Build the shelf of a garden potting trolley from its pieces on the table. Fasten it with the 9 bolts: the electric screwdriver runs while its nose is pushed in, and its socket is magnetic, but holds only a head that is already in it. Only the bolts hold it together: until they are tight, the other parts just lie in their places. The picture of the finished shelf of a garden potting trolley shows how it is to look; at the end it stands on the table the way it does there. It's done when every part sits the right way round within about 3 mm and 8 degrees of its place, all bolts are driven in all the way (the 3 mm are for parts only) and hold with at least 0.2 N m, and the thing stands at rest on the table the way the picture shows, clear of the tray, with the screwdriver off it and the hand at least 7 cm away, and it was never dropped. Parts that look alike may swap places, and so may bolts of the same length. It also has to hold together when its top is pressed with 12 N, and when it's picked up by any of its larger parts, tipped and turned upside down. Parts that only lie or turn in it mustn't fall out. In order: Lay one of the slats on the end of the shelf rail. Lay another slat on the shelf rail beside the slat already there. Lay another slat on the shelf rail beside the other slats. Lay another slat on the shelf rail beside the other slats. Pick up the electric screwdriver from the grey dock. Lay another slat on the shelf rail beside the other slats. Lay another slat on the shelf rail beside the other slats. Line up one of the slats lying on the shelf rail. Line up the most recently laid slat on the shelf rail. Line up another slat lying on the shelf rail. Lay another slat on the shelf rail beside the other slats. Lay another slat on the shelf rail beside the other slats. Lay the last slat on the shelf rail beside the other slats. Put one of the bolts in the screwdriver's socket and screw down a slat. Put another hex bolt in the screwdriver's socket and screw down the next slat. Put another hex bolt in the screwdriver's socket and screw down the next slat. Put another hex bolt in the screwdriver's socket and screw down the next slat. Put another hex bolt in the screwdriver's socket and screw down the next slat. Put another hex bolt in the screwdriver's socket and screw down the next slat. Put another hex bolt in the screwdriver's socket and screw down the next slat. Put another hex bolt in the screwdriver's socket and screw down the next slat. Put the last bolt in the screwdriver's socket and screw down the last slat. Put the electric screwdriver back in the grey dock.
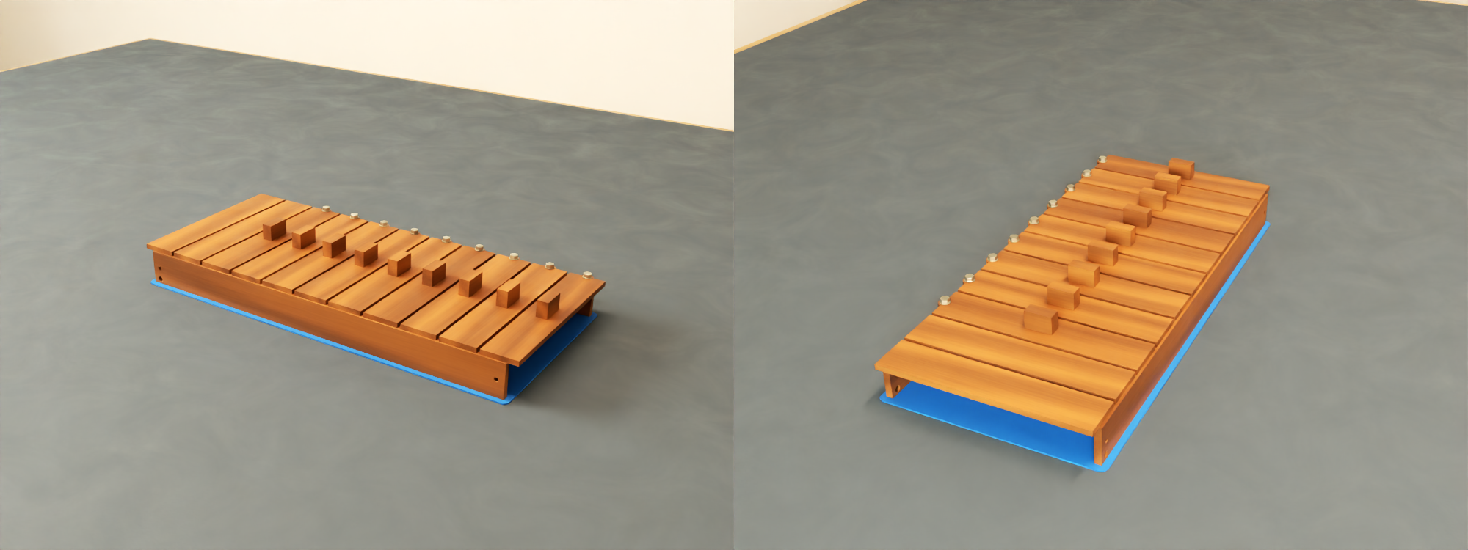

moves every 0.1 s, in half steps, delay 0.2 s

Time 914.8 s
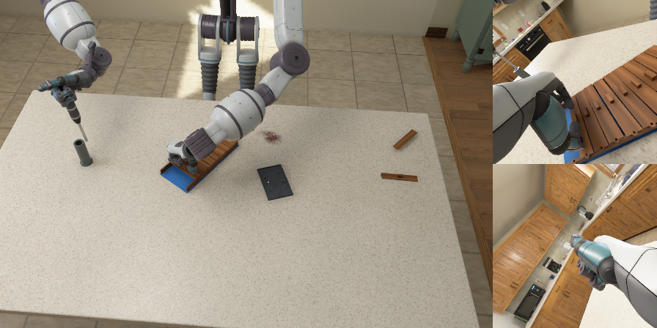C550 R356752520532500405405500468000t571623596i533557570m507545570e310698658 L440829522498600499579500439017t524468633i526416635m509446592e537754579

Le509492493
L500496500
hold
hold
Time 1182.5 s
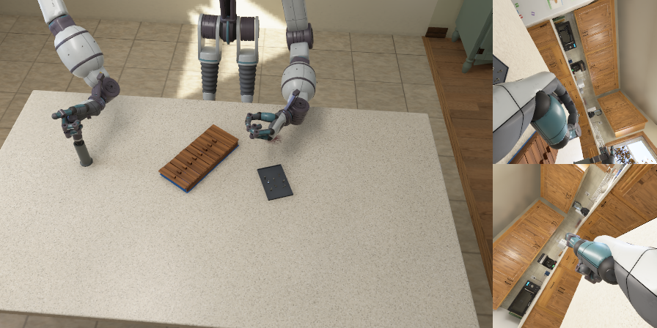C550 R356784520532499405405500468000t584617598i532557594m507556590e316714645 L497794543403476494496493600000t524451633i528436635m509446586e559803685

R500432500m500500496
R500428498
R500428498i500499496m500500496
R500428500
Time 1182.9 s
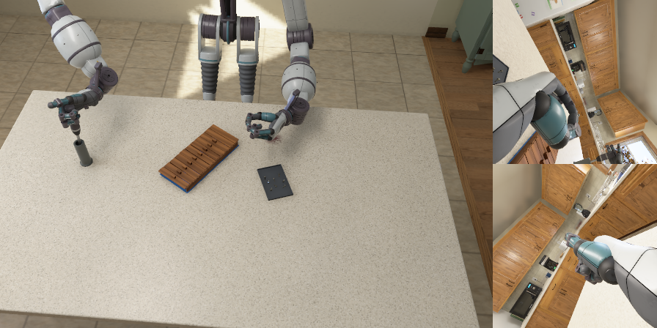C550 R357771520532499405405500468000t585617598i531556593m507555589e313708649 L497794543403476494496493600000t524451633i528436635m509446586e560803685

R500436502
R500444502m500500496
R500460500
R500474500
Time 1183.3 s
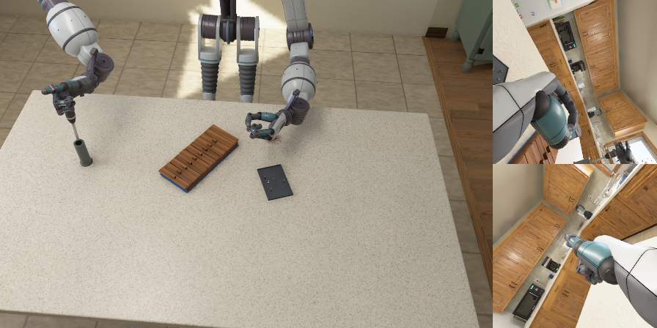C550 R357756520532500405405501468000t585617598i531556593m507554588e311702656 L497794543403476494496493600000t524451633i528436635m509446586e560803685

R500486500
Re500492498
hold
R500500500502500502500
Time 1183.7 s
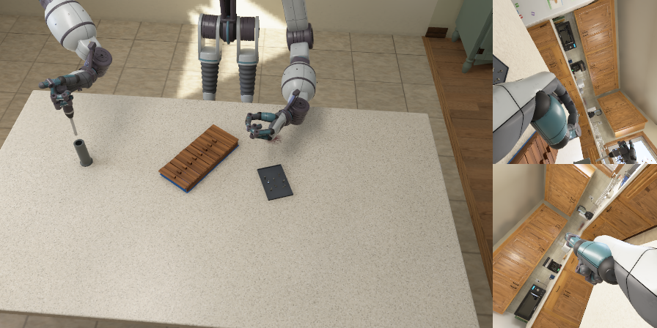C550 R357752520532499405405501468000t585617598i531556593m507554588e310700659 L497794543403476494496493600000t524451633i528436635m509446586e559803685

R500500500
hold
hold
hold
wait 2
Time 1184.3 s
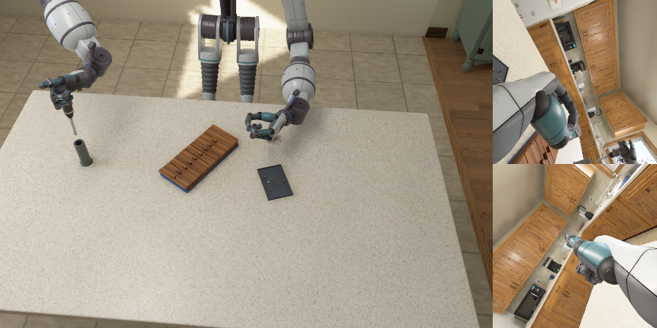C550 R357752520532500405405500468000t585617598i531556593m507554588e310699658 L497794543403476494496493600000t524451633i528436635m509446586e560803685

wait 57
R502498500
R523494506502494500500
R549486512502484500500
R572480516502476500500
R588476519502472500500
R594474520502470500500
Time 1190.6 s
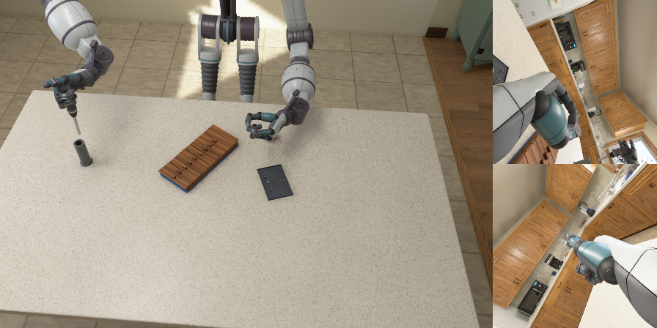C550 R362751522537500407407501463000t585617598i531556593m507554588e309699659 L497794543403476494496493600000t524451633i528436635m509446586e560803685

R596474520502468500500e500490500
R596476518502468500500
R596474516502468500500
R596474516502468500500
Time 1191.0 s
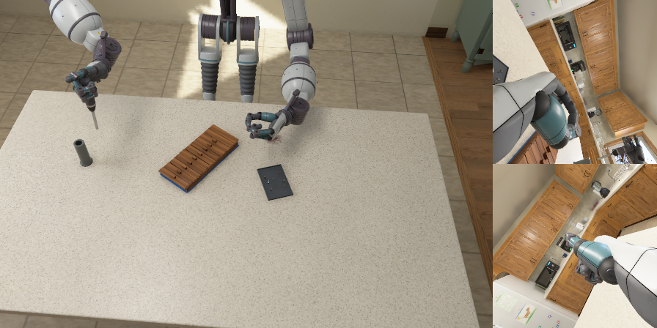C550 R383745526555500417417502445000t585617598i531556592m507554588e309698660 L497794543403476494496493600000t524451633i528436635m509446586e560803685

R596474518500468500500
R596474518500470500500e506494477
R596474518502470500500
R596472516502468500500
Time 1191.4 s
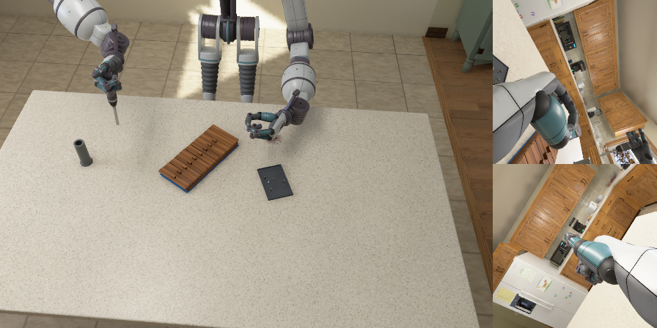C550 R404740530573500431431503427000t585617598i531556592m507554588e310698657 L497794543403476494496493600000t524451633i528436635m509446586e560803685

R594476518502468502500
R596474518502468502500e513494461
R596474516502468500500
R598474514500468500500
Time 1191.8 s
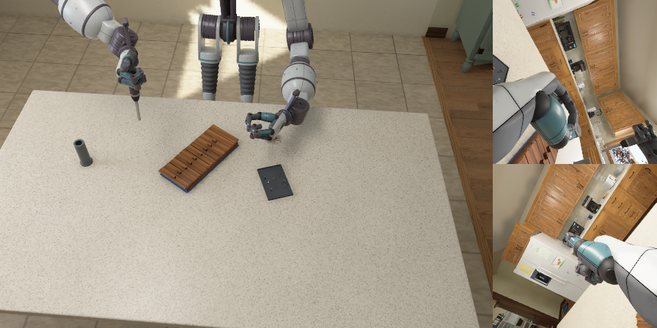C550 R426735535586499449449504414000t585617598i531556592m507554588e312697651 L497794543403476494496493600000t524451633i528436635m509446586e559803685

R598474514500470500500e524496446
R598474516502470500500
R600476518502470500500e529496439
R600478518500470502500
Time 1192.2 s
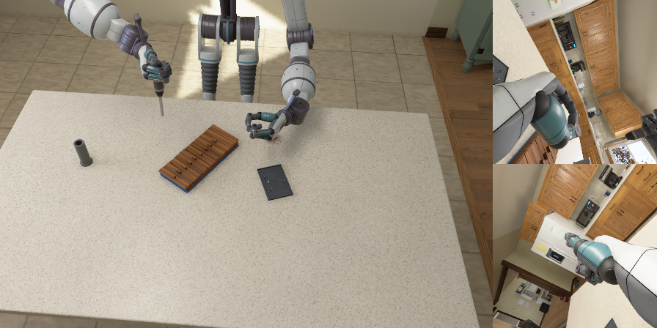C550 R448729539595498470470505405000t585617598i531556592m507554588e316697640 L497794543403476494496493600000t524451633i528436635m509446586e560803685

R600474516500470502500e537500435
R600472516500470500500e541502434
R600474516502470500500
R600478514502470500500m500500496e549516434
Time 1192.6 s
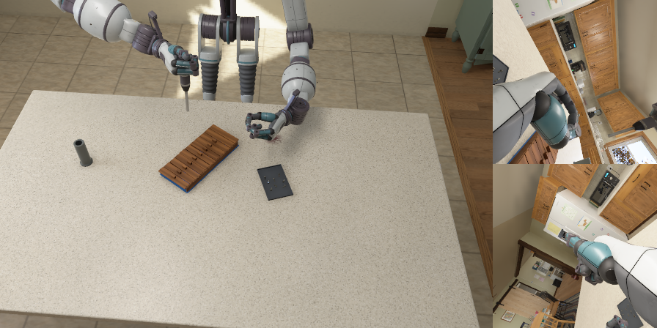C550 R470724544600498492493505400000t585617598i531556592m507554588e323697626 L497794543403476494496493600000t524451633i528436635m509446586e559803685

R600478514500470500500i501499496e553530435
R600478514500470500500e557548441
R600474516500470500500e562576449
R587476513500474500500
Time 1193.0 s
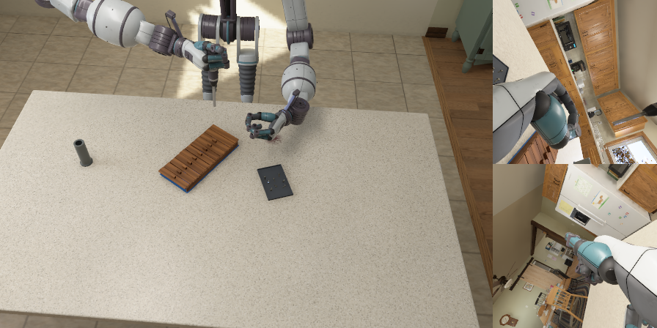C550 R492719548599496515516506401000t585617598i531555592m507553588e333702612 L497794543403476494496493600000t524451633i528436635m509446586e559803685

R569484510500480500500e563616481
R551484508500486500500e555598491
R524494502500494500500e530546495
R506496499e508506497
